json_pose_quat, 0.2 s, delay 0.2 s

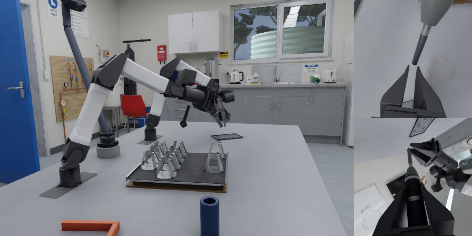R 414 191 182, 48 84 -25, -82 53 22, 33. L 447 296 95, 36 -52 -77, -93 -10 -36, 16. Camera 672 -941 344, -34 93 -16, 94 34 -3
{"right": {"position": [0.414, 0.191, 0.182], "rotation": [0.491, -0.316, 0.725, 0.366], "gripper": 0.033}, "left": {"position": [0.447, 0.296, 0.095], "rotation": [0.061, 0.665, -0.666, 0.332], "gripper": 0.016}}

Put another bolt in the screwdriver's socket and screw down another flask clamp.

{"right": {"position": [0.402, 0.174, 0.205], "rotation": [0.489, -0.315, 0.728, 0.363], "gripper": 0.023}, "left": {"position": [0.453, 0.314, 0.096], "rotation": [0.052, 0.666, -0.667, 0.330]}}
